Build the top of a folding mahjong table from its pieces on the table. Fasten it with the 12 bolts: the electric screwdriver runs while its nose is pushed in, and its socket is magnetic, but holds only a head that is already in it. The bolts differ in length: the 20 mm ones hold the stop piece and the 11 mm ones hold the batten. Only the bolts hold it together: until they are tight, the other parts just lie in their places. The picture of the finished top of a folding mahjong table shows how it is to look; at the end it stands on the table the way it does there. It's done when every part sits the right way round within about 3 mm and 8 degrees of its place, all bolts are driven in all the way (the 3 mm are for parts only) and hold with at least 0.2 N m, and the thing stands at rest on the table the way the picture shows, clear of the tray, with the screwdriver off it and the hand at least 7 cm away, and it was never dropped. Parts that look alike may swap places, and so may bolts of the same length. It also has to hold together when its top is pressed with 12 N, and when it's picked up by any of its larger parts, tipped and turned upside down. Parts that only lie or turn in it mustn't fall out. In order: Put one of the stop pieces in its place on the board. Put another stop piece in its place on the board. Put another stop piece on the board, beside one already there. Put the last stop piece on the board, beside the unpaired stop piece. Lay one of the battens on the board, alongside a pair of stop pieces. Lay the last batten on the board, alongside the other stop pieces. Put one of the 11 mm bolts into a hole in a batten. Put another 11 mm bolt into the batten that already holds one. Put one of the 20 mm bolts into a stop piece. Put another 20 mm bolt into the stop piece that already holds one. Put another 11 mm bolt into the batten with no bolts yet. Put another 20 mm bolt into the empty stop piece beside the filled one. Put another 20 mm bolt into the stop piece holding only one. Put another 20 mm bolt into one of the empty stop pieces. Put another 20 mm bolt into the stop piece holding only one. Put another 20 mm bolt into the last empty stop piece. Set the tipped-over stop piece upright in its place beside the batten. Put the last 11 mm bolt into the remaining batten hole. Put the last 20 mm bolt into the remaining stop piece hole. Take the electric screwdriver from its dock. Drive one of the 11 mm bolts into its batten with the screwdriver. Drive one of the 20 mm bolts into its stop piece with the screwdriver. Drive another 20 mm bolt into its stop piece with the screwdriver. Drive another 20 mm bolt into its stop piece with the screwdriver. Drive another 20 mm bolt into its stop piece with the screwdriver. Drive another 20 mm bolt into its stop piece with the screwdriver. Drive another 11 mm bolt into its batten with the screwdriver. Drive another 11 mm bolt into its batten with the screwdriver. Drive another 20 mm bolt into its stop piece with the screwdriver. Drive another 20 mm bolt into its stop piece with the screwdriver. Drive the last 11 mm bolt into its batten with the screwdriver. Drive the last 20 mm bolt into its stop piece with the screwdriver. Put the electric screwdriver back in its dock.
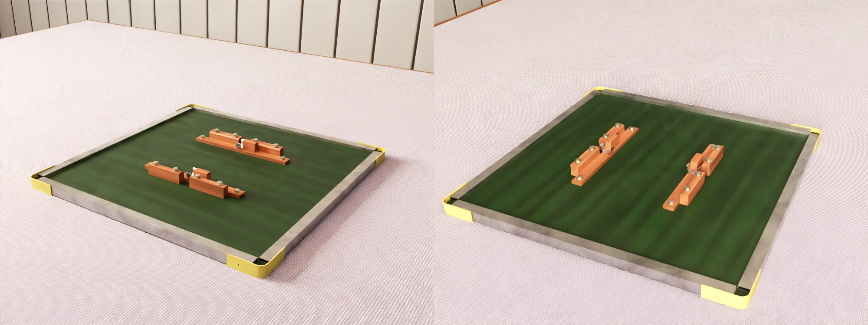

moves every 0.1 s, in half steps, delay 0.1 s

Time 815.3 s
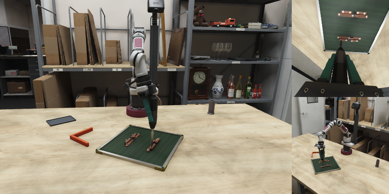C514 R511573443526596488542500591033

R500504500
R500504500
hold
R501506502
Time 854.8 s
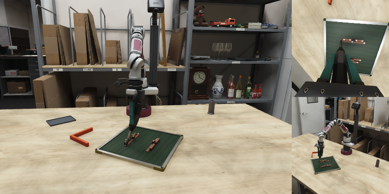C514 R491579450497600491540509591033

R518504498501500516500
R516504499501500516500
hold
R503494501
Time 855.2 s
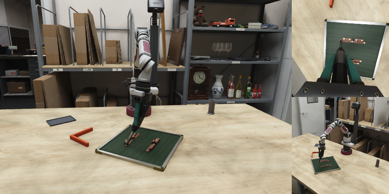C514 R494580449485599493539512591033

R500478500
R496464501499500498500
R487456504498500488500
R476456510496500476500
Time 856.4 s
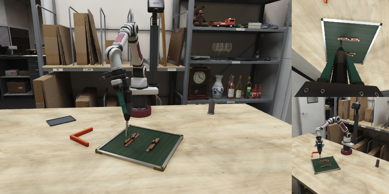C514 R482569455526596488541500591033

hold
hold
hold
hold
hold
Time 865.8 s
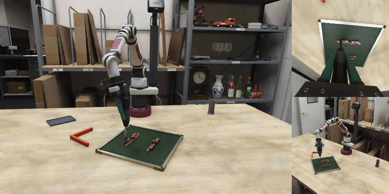C514 R481576455527596489541499591033

hold
R500506500
hold
hold
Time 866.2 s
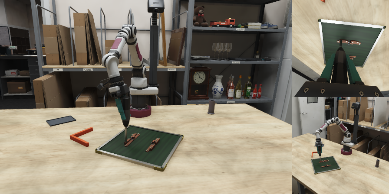C514 R481576456527596489540499592033

hold
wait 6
R504500499499500503500
R508494499500500506500
R515494499500500513500
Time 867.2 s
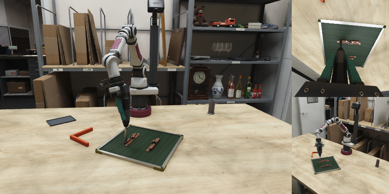C514 R481576455527596489541500591033

R520496497502500518500
R527498497503500522500
R530500496502500525500
R530502496501500523500
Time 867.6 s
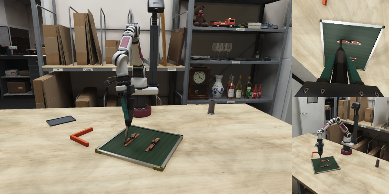C514 R485576455513599491541503591033

R526502495503500520500
R522502497501500516500
R518500498501500515500
R518502498501500515500
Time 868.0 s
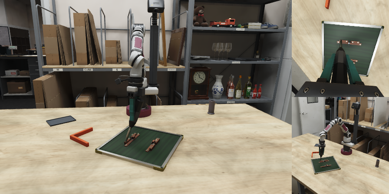C514 R490577454496600492540509591033

R518504498501500516500
R515502499502498512500
R506496500
R498484501500500500500
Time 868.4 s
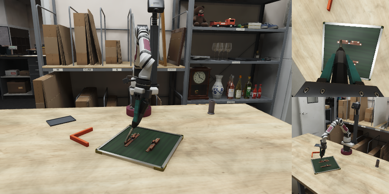C514 R494578454485599493538512592033

R497472503499500496500
R494466513498500488500
R490466527499500477500
R487470536498500469500
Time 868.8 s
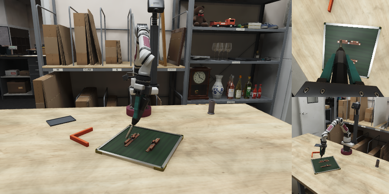C514 R493574455488599493539512592033

R484476541497500467500
R482484542497500467500
R482490542497500467500
R485494537499500471500
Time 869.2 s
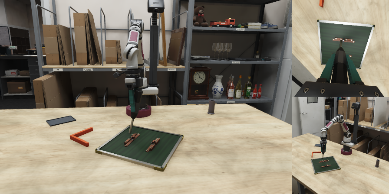C514 R490569463511599490540505591033

R489496529499500477500
R493498517499500485500
hold
R499498503
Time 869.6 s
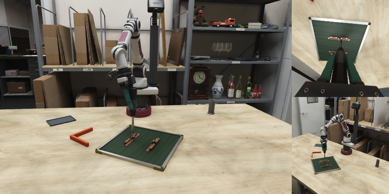C514 R488569469528595488541500591033

hold
hold
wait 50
R498502501
R497508503499502503500
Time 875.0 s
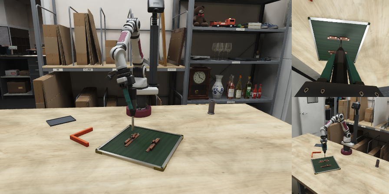C514 R488569469528595488541499591033

R497512503
R498514501
R500512500
R500510500
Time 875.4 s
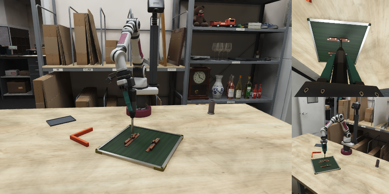C514 R487572470527596488542500591033

R500508500
R498506501
R498504501
R500504500
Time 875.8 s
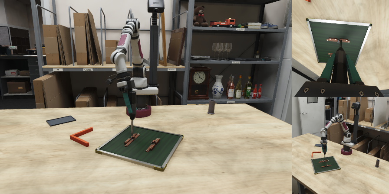C514 R487574470527596487541500591033

R500504500
R500504500
hold
R500504500
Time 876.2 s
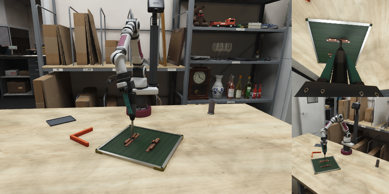C514 R487574470527595488542500591033

R500506500
hold
hold
R500504500
hold
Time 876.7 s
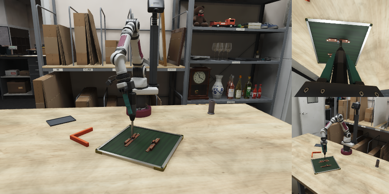C514 R487575470527595488542500591033

hold
R500504500
hold
hold
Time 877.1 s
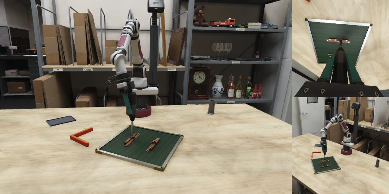C514 R487575470527595488542500591033

R500506500
hold
hold
hold
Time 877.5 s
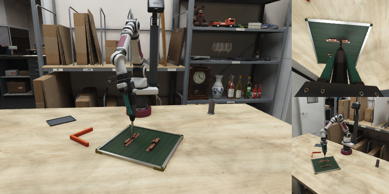C514 R487575470527595488542500591033

hold
hold
hold
R500504500
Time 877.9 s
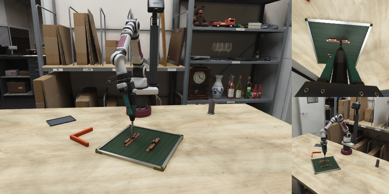C514 R487575470527595488542500591033

hold
R500506500
hold
hold
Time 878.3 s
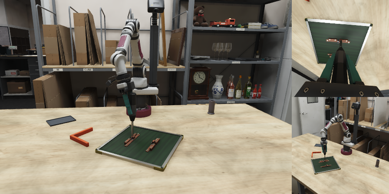C514 R487575470527595488542500591033

hold
hold
hold
hold
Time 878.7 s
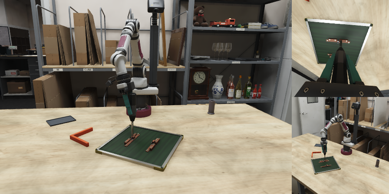C514 R487576470527595488542500591033

R500506500
hold
hold
hold
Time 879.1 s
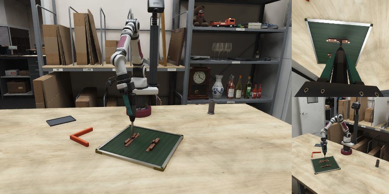C514 R487576470527595488542500591033

hold
hold
hold
hold
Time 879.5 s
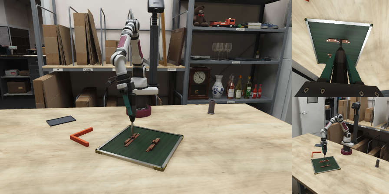C514 R487576470527595488542500591033

R500506500
hold
hold
hold
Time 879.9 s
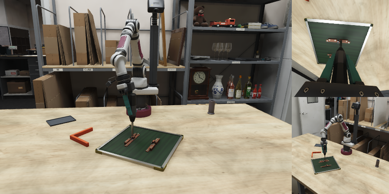C514 R487576470527595488542500591033

hold
hold
hold
hold
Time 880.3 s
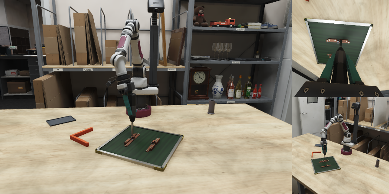C514 R487576470527595488542500591033

R500506500
hold
hold
hold
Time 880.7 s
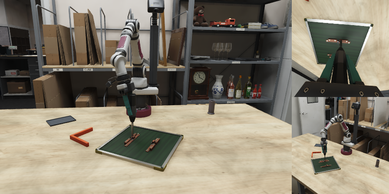C514 R487577470527595488541500591033

hold
hold
hold
hold
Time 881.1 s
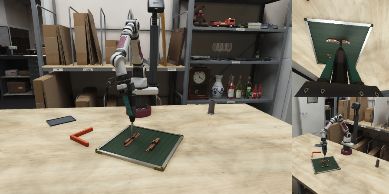C514 R487577470527595488541500591033

R502506499
hold
hold
hold
